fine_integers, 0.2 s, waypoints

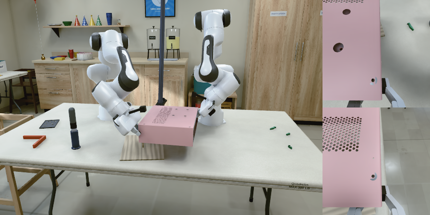R 669 19 161, 2 68 -74, 100 -3 0, 11. L 379 276 161, -2 -68 -73, -100 3 0, 11. Camera 1748 316 617, -94 -17 -29, -17 99 -1
66902,1865,16053,-18191,-17634,-7072,1118,37883,27589,16104,17548,-18085,6869,1138

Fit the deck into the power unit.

66622,268,16605,-17749,-17966,-6916,2,37143,24225,16514,17901,-17830,7006,0
